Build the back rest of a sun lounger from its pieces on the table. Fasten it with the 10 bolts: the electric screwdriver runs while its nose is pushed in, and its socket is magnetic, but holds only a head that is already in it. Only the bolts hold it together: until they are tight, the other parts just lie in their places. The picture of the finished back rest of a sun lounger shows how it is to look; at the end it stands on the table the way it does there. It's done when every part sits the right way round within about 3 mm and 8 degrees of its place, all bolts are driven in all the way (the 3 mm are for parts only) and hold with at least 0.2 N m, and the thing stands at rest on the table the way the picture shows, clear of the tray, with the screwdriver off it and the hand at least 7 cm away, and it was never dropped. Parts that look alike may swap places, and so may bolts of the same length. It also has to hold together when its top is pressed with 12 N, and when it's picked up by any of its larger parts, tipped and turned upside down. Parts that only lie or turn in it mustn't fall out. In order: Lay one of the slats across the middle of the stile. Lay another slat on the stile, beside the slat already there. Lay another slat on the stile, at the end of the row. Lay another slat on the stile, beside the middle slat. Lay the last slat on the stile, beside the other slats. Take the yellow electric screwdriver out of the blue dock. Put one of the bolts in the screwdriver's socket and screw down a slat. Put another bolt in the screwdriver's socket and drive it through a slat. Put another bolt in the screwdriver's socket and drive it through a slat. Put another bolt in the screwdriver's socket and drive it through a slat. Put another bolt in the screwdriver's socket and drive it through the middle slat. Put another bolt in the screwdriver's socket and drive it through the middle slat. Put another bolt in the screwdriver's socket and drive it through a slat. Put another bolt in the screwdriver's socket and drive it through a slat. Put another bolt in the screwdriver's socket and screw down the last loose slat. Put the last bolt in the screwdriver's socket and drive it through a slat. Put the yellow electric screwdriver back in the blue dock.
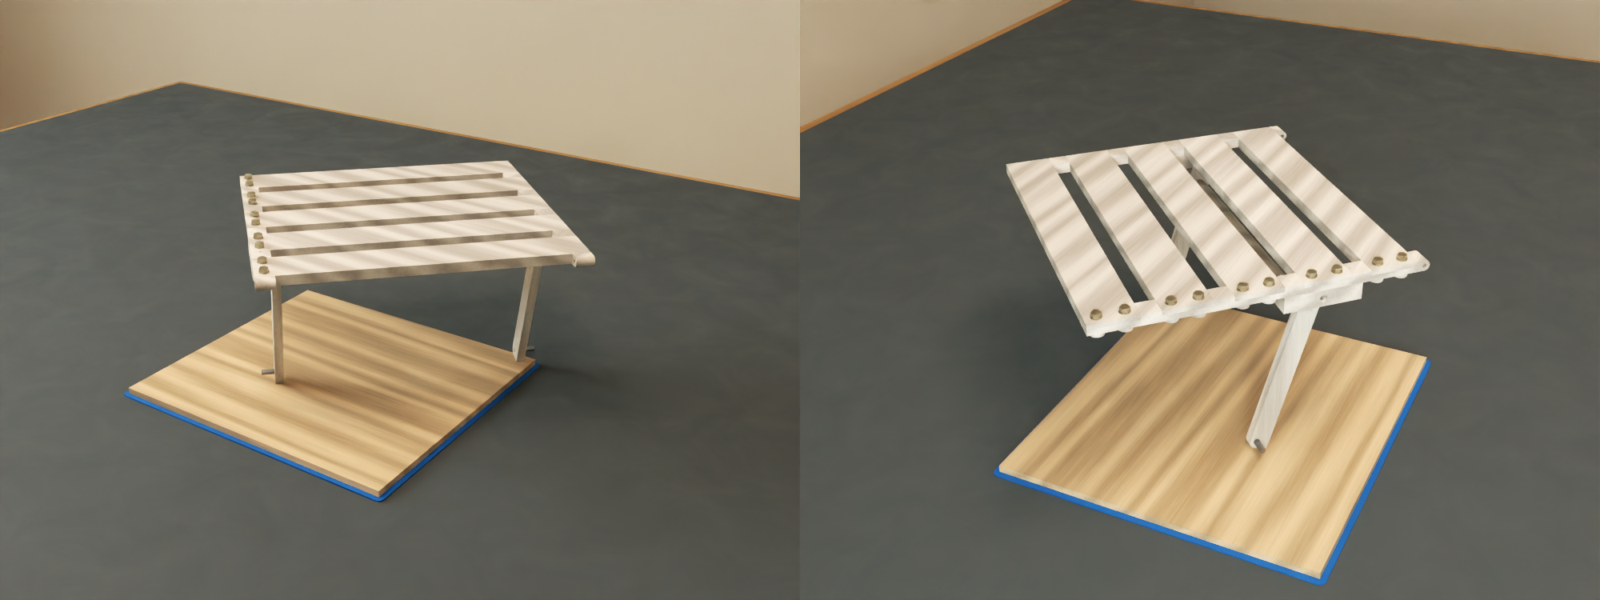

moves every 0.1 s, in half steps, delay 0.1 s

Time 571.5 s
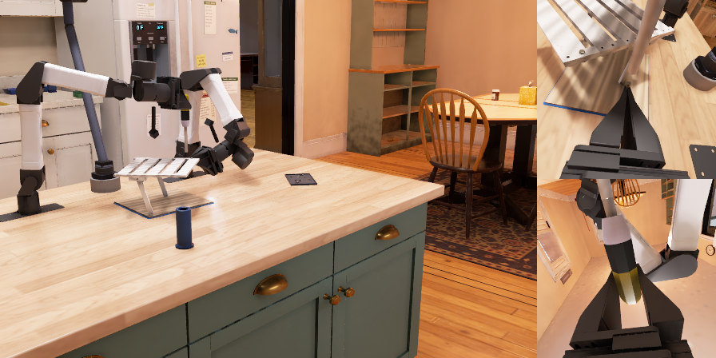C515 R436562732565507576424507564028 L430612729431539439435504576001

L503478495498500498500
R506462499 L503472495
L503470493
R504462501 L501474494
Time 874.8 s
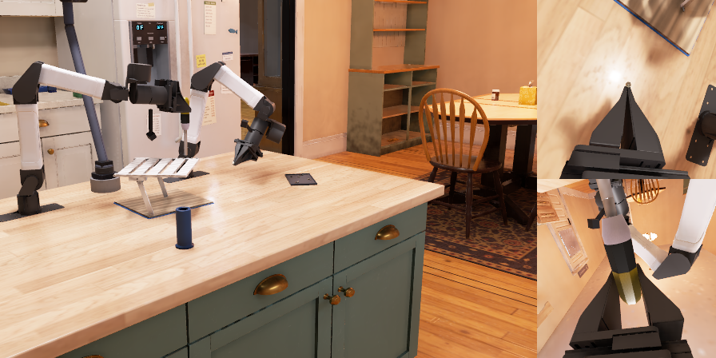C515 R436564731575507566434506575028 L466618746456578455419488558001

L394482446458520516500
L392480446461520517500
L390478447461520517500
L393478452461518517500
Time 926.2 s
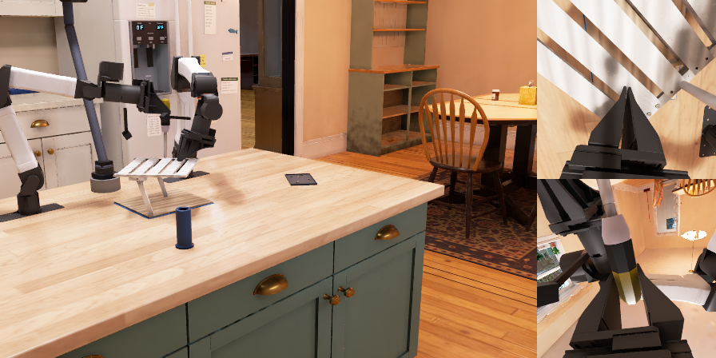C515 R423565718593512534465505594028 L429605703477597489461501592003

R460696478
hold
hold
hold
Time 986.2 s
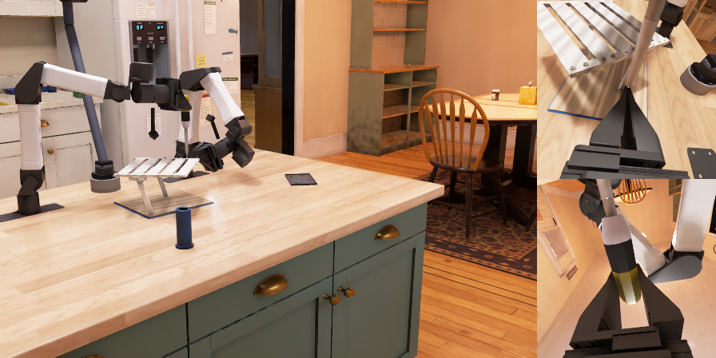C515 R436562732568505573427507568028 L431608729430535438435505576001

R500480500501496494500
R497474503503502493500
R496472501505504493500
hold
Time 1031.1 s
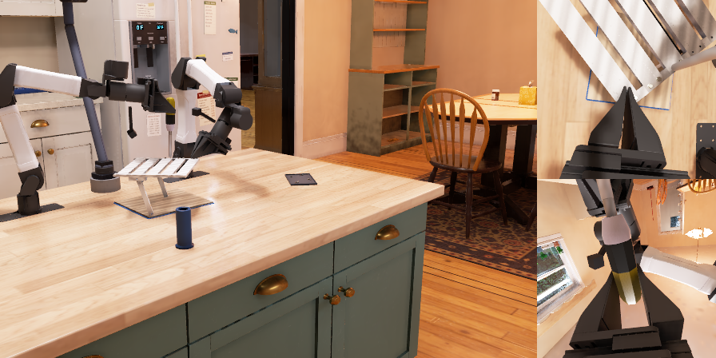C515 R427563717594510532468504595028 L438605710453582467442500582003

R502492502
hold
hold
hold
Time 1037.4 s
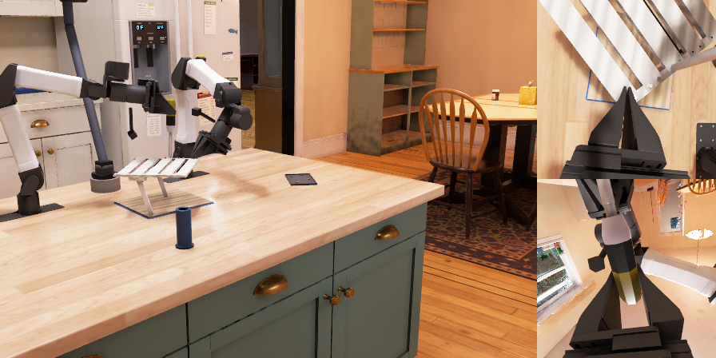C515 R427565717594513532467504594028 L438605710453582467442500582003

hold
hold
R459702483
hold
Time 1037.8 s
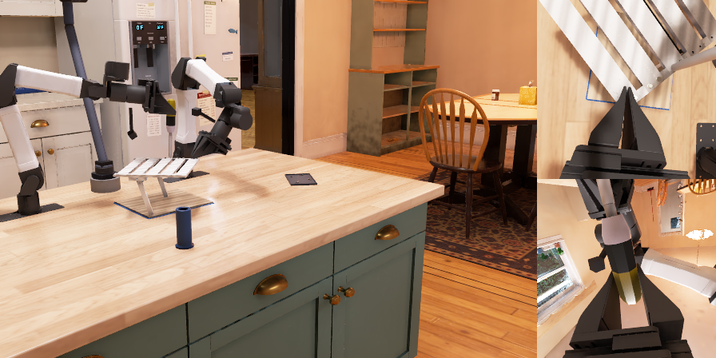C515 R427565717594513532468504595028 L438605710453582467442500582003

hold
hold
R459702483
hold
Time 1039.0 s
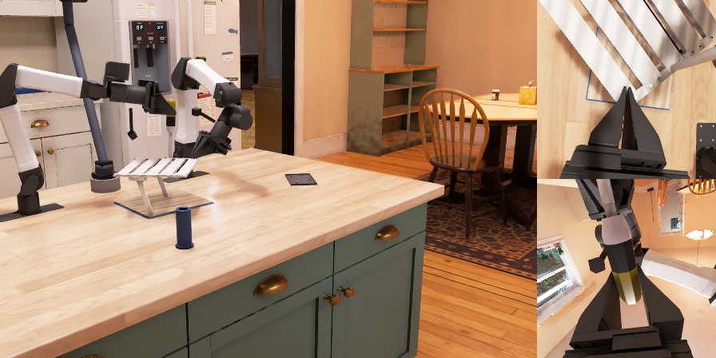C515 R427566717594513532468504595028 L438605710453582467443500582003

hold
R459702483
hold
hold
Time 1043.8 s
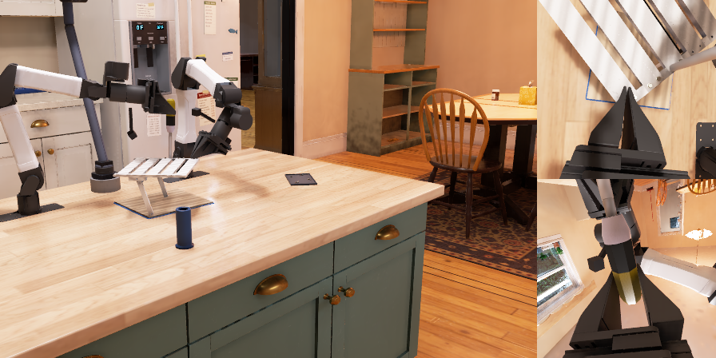C515 R427564717594510532468504595028 L438605711453582468443499582003

R484348493517500447500 L509544514
R483338496517500447500 L508546517519502494500
R485352497513500456500
R491394498506500474500
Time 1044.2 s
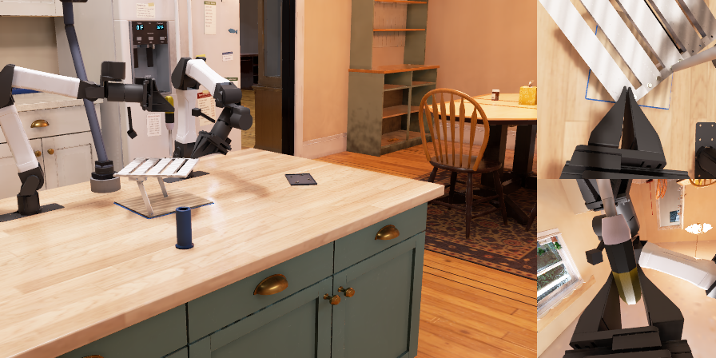C515 R426559717595503532468504595028 L438605711453582468442499582003

R496428501503500487500
R496448501502500491500
R498452500502500491500
hold
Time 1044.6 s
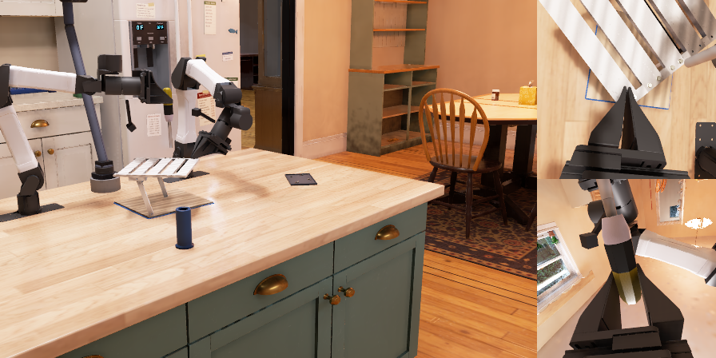C515 R425555716595503532468505595028 L438605711453582468443499582003

R502448502505500485500
hold
R503446503
hold
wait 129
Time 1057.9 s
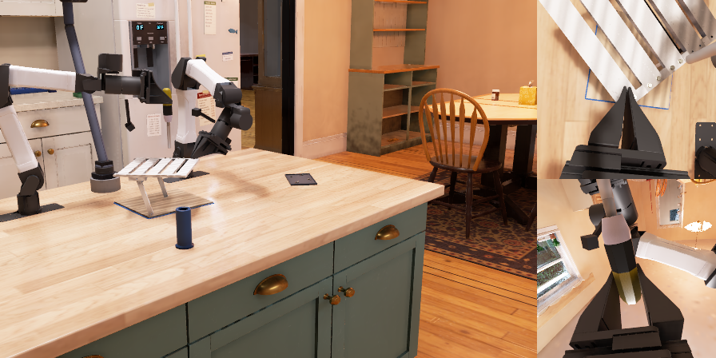C515 R425555716595505532468505595028 L438605711453582468442499582003

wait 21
L508542517517500494500
L507534513513500495500
L506520509509500496500
L505502505505500497500
L512486508503498495500
L523472511502496491500
L548466524505490487500
L572470539509482484500
L591488557515476484500
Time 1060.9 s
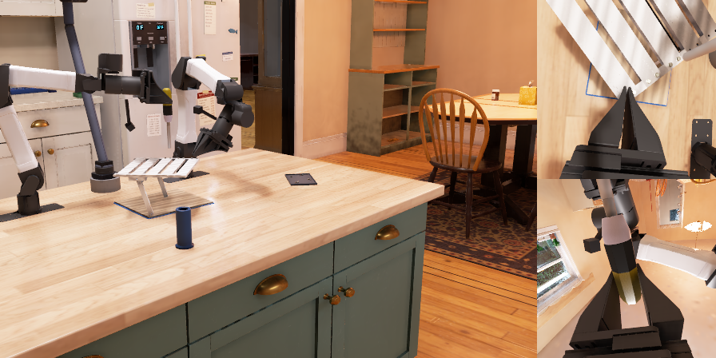C515 R425555716595505532468505595028 L441602713455583469440498580003

L598508570521474485508
L598520578526474486500
L600530580528474486500
L603538583528474486500
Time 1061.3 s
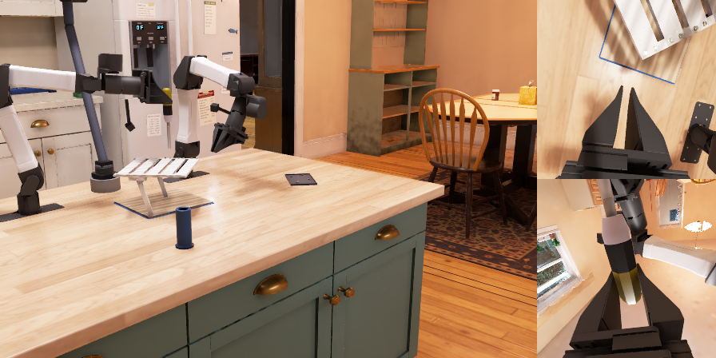C515 R425555716595505532468505595028 L456602723466590472429495570011

L607542585526474486500
L606542587526472486500
L603542583526472486500
L599542584528472486500
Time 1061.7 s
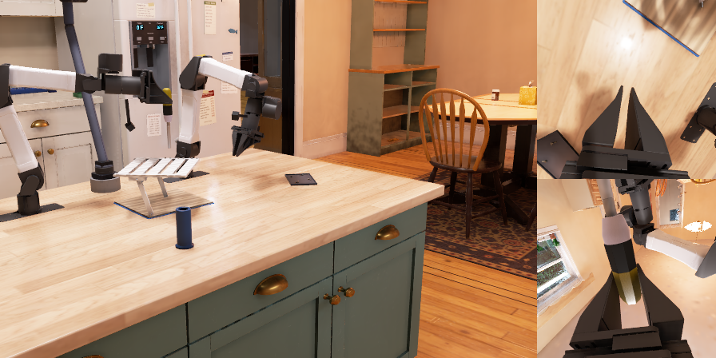C515 R425555716595505532468505595028 L473609737477596482418491556011

L597542585528472486500
L597542585528472486500
L595542583526474486500
L595544583526474486500
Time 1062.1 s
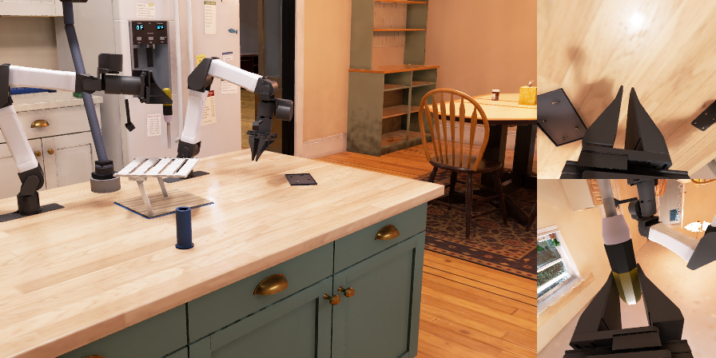C515 R425555716595505532468505595028 L489616752487599495409490541011

L595548585526474486500
L595550585526472486500
L595550583526472486500
L593548584526474486500
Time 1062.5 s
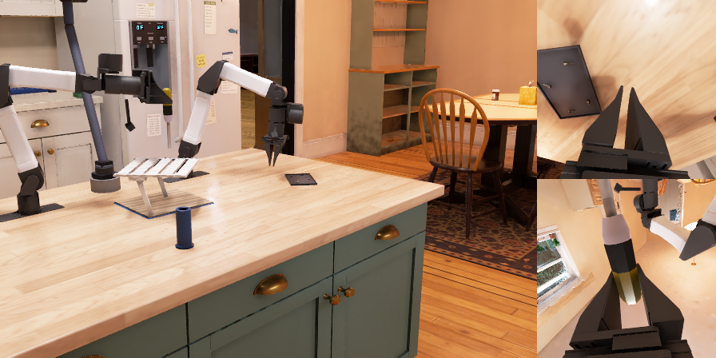C515 R425555716595505532468505595028 L504624766494599508404492526011

L587546579524476486500
L572540566520480489500
L556530549514484491500
L535520529
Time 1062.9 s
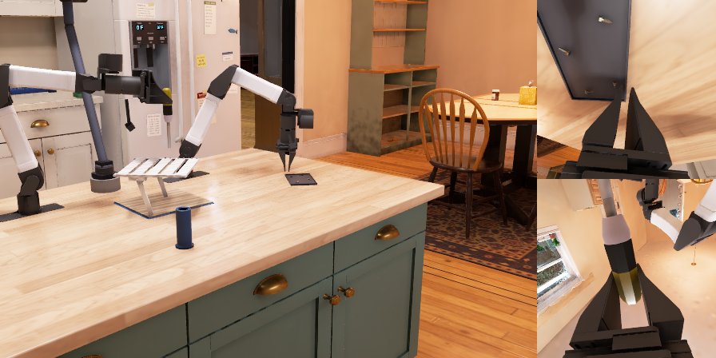C515 R425555716595505532468505595028 L517631778499598522401497512011

L520510516
hold
hold
hold
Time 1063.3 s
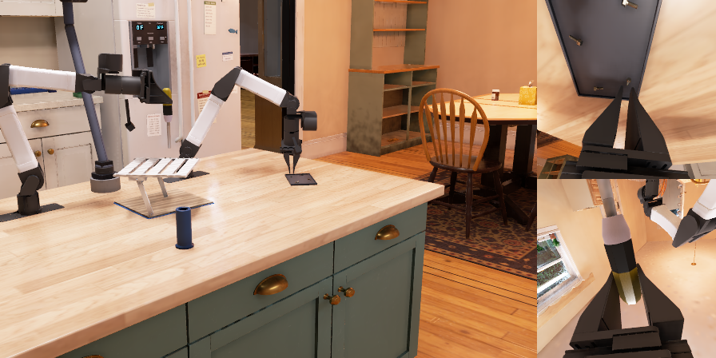C515 R425555716595505532468505595028 L521633781500597524400498509011

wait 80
L504512507502496502500
L498522509503496503500
L494528512503496503500
L490528512503496503500
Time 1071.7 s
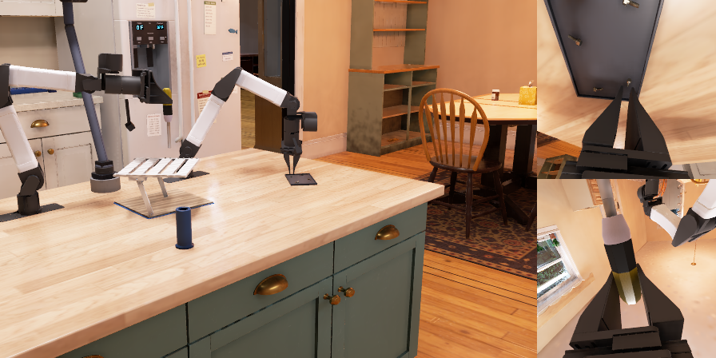C515 R425555716595505532468505595028 L521634782499597525400497508011

L489528513
L490524510501496504500
hold
hold
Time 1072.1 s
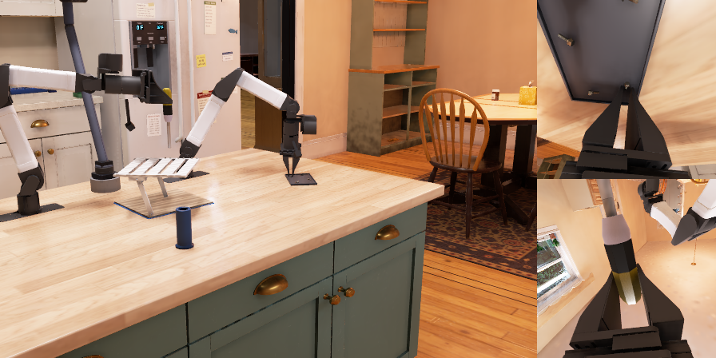C515 R425555716595505532468505595028 L520637783499597525400497507011

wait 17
L495516505501498504500
L494516501
L494516501501500504500
L496514501
L497514503
L497514503501500504489
hold
L495514503501500504500
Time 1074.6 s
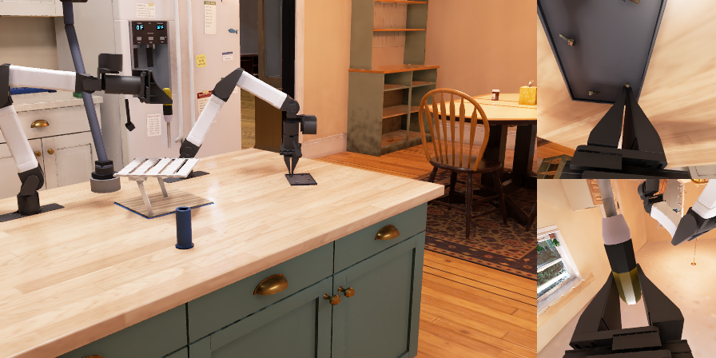C515 R425555716595505532468505595028 L520637782499597524400497507001

hold
L496510501
L498496500500500502500
L502480502500500500500
L506468501501500496500
L512462499
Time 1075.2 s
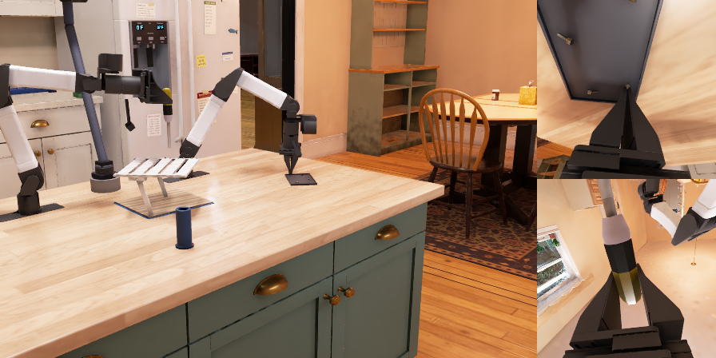C515 R425555716595505532468505595028 L520636782498597524400496507001

L511468502
hold
hold
hold
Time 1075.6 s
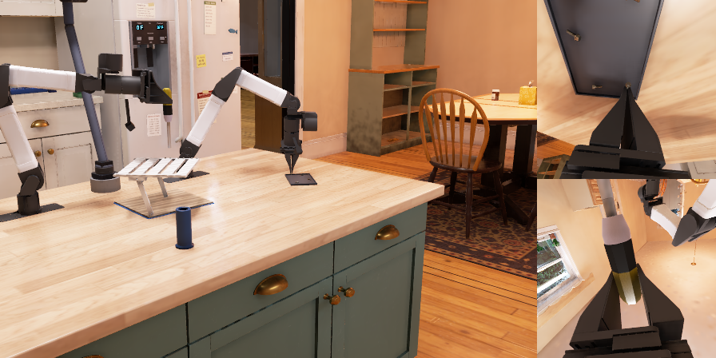C515 R425555716595505532468505595028 L520634782499597525400497507001

hold
hold
hold
hold
hold
hold
hold
hold
hold
hold
hold
hold
hold
hold
hold
L504482501
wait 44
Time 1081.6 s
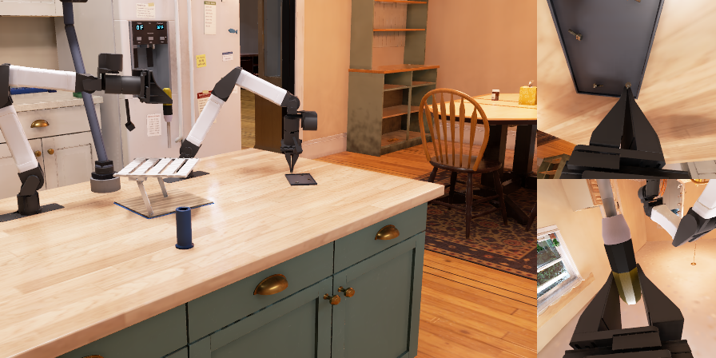C515 R425555716595505532468505595028 L521633782499597524400497507001

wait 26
R508446506506498482500 L493486495496502499500
R513440513508492480500 L477486487491504504500
R523436528508480480500 L452480470482510510500
R530434542507470478500 L429474459474516514500
R539440547505462478500 L412470446467518518500
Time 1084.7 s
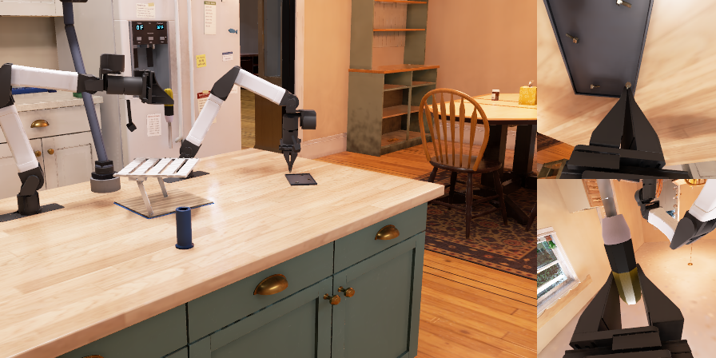C515 R427556719592505538461504592028 L516631779497598518401495511001

R543450546503458477500 L402466438461520519500
R543462544501456477500 L397466433459522519500
R542472540499456478500 L393468436459524519500
R535474529497464478500 L391470436459522517500
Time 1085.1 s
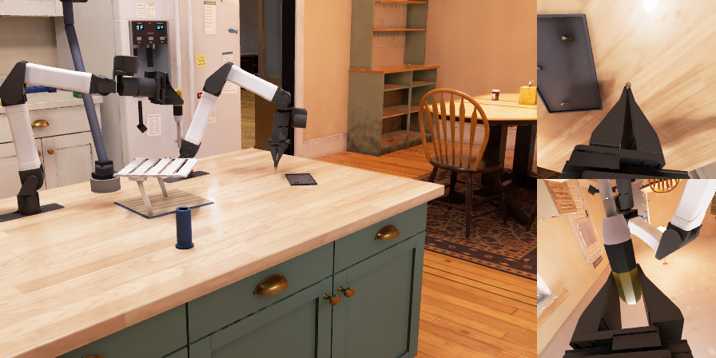C515 R432557727582504557443505582028 L503627770488599500403489522001

R527470519499472478500 L391472434457522520500
R518460508 L391474434457522520500
R513452503501492479500 L393474434457522520500
L391474436457522520500
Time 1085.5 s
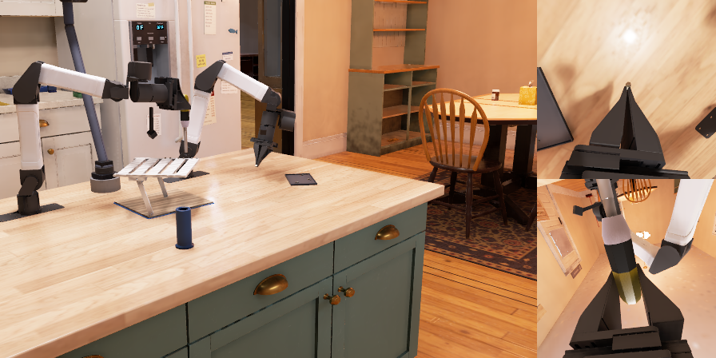C515 R436562731570505571429506570028 L483622758474594476409485539001

R508444500503498479500 L391474436457522520500
L392478440455522518500
L397480445455522518500
L400480449457522518500
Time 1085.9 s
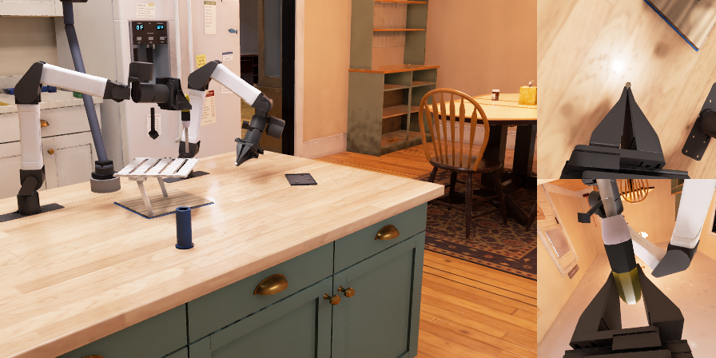C515 R437562731570505572428507569028 L468619749462583459415487552001

L402480448457522518500
L399476445457522518500
L399474443455522518500
L398472447457522518500
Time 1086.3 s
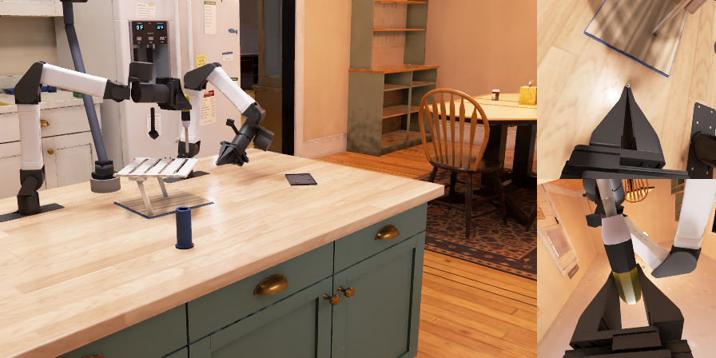C515 R437562731570505572428507569028 L452617739448566446424493564001

L397472451459522519500
L412478462465518518500
L433484474472514514500
L458492487483508508500
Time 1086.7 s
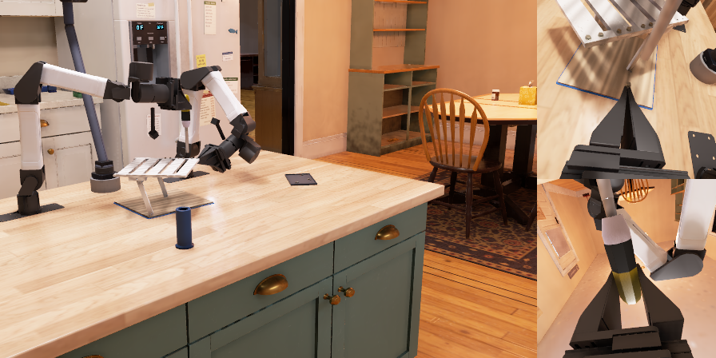C515 R437562731570505572428507569028 L434612730433544440433501575001

hold
hold
hold
hold
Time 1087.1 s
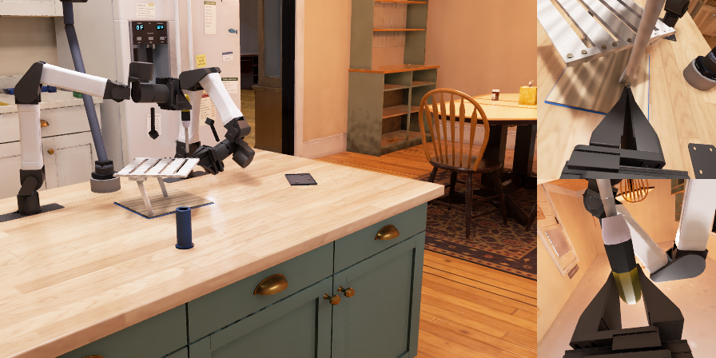C515 R437562731570505572428507569028 L430612729431540440435503576001

L496498499
hold
hold
L496498499496500501500
hold
hold
hold
hold
hold
hold
hold
hold
hold
hold
R506448499
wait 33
L500494498
R506450501 L503484495495502497500
R507450503 L505478495497502495500
R507452503 L507474494496502493500
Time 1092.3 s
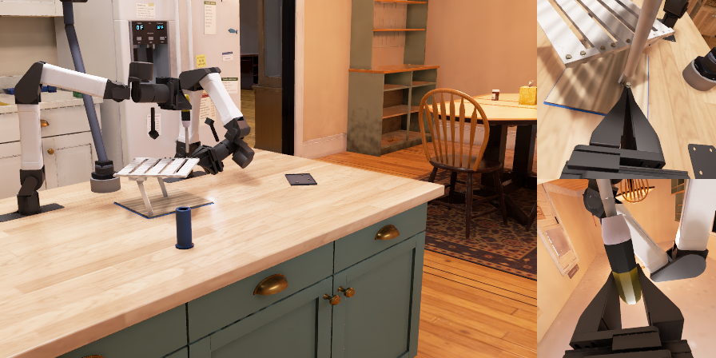C515 R437562731570505572428507569028 L430611729431540440436503576001

L505476497
L504482499
R504456501503500485500 L500486500
R505464503503500487500 L500486500500500498500
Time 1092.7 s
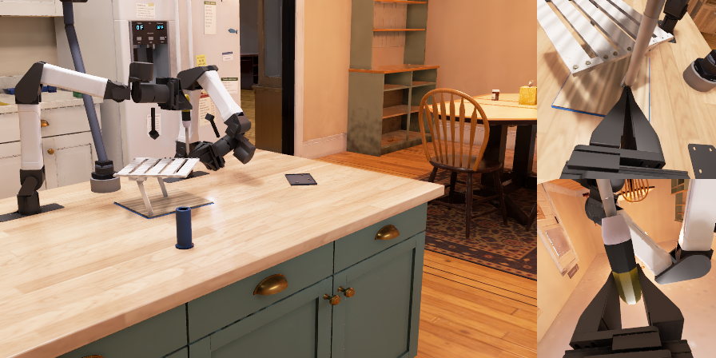C515 R437562731570505572428507569028 L431608729431540439436505576001

R506472499502498489500 L502486500498498498500
R507476496500496492500 L502486498498498500500
R506480499501492494500 L501486496497498503500
R506484499499492494500
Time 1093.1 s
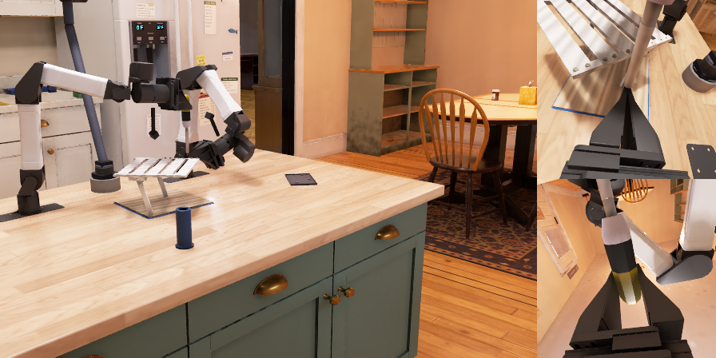C515 R437562731569505573427507568028 L431607729431540439436505576001

R502482500501494494500
R497474503502502491500
R495472503504504491500
R496472501
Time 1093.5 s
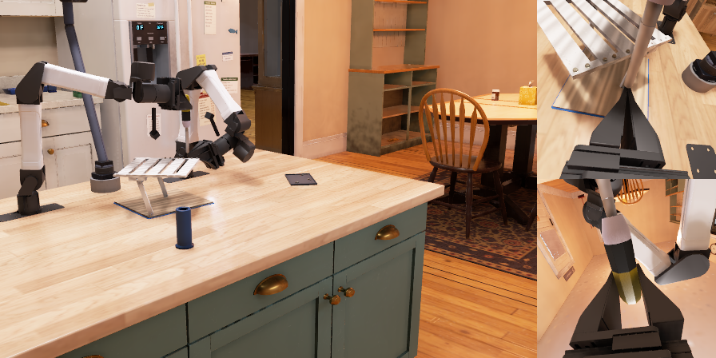C515 R437562732567505574425507566028 L431607729431540439436505576001

hold
hold
hold
hold
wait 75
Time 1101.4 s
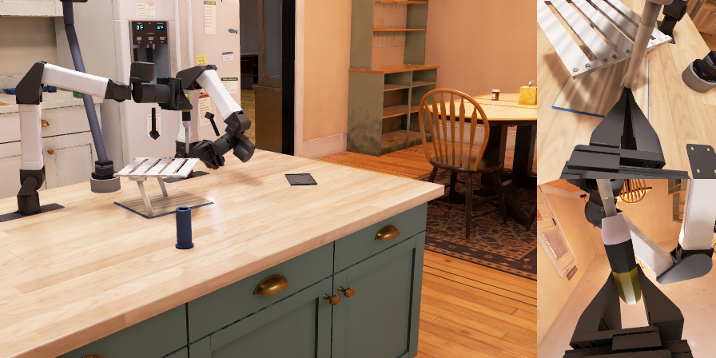C515 R437562732568505573427506568028 L431607729432540439436505576001

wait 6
L503488495497498503515
L503488495497498503511
R497466503502500489500 L503490497
R497452503503500485500 L506494499500498502500
R495438505504500483500 L511496502500500500500
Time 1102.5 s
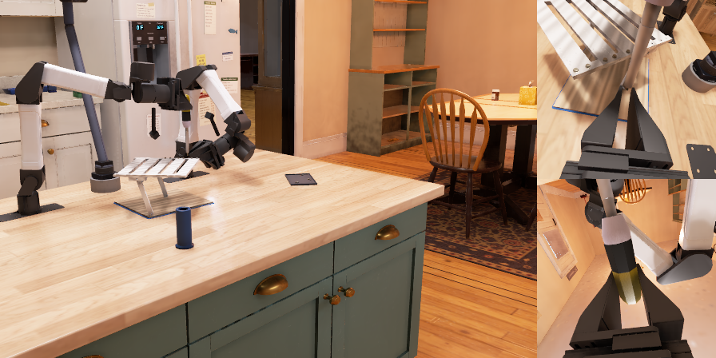C515 R437562732568505573427506568028 L431607729432540439435505576012

R491426506 L516494509502502498500
R481422506506502482500 L516486509505504493500
R460426503507508486500 L508472498512512481500
R434432500510518488500 L496462480520518469500
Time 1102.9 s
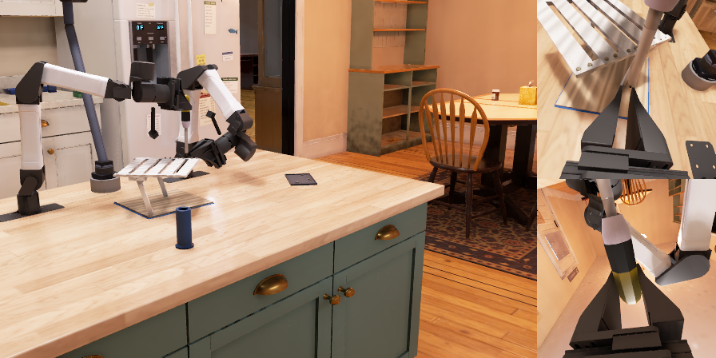C515 R436562732568506573427505568028 L433605730431542440436505577012

R411442495510526490500 L486450458525522455500
R402454485510532492500 L474448438529524448500
R407458470510536490500 L465458426531522446500
R417460451510538488500 L459474419532520444500
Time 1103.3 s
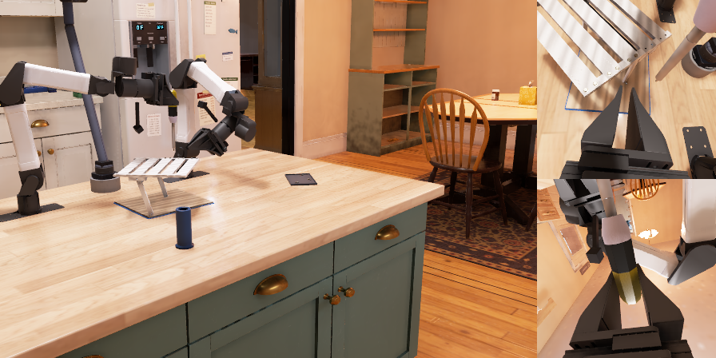C515 R422558731579505561439503579028 L430598723438567459450506586012

R432460435505538487500 L455490418532518442500
R447460430503536485500 L455504418530516442494
R464460438502528483500 L456522422528516442500
R478460456504520483500 L460536433524514450500
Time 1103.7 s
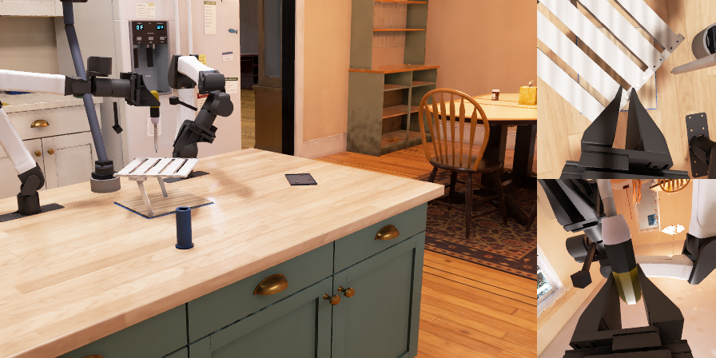C515 R411558720591506542458504590028 L423597709461590480462504592003

R488462476 L467546454518512463500
L477546472513508477500
L488536484505504487500
L497524488
